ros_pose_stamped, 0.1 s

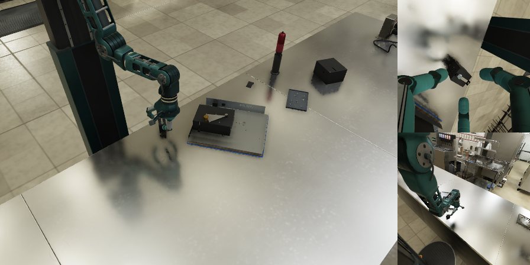R 351 88 90, -52 4 -86, -82 25 51, 58, tips 0 -37 152, 32 19 153, -32 19 152. Base. Camera 1175 -422 932, -55 47 -69, 66 75 0
pose: {position: {x: 0.3506, y: 0.0878, z: 0.0898}, orientation: {x: 0.585, y: -0.765, z: -0.179, w: 0.201}}
gripper: {position: 0.0577}
thumb: {thumb_x: 0.0000, thumb_y: -0.0371, thumb_z: 0.1521}
index: {index_x: 0.0323, index_y: 0.0187, index_z: 0.1526}
middle: {middle_x: -0.0321, middle_y: 0.0185, middle_z: 0.1525}
base: {forward: 0.0000, left: 0.0000, turn_left: 0.000}

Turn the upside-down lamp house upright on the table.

pose: {position: {x: 0.3615, y: 0.0832, z: 0.0823}, orientation: {x: 0.509, y: -0.805, z: -0.251, w: 0.175}}
gripper: {position: 0.0576}
index: {index_x: 0.0318, index_y: 0.0187, index_z: 0.1526}
middle: {middle_x: -0.0322, middle_y: 0.0182, middle_z: 0.1524}
